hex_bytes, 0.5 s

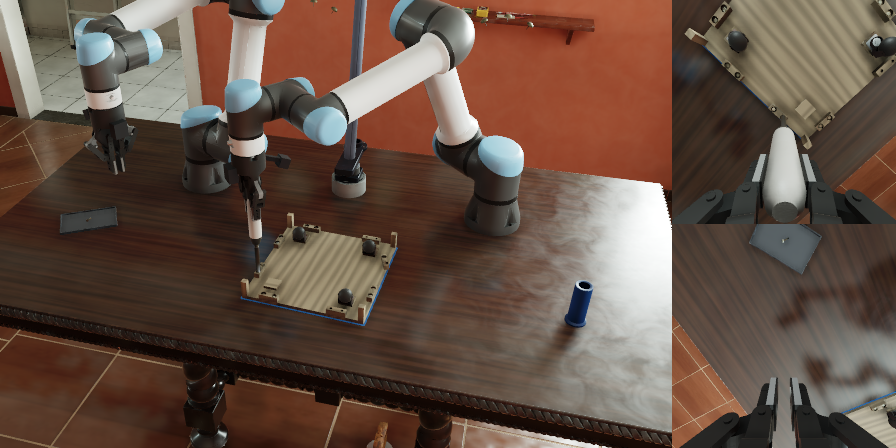R -508 798 1431, 0 100 0, 70 0 71, 11. L -186 865 1344, 1 100 0, 45 -1 -89, 29. Camera 1075, 0 56 83, 100 -1 0

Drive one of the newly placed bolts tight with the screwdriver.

800800800800800800DE58047FE829800800800FF4
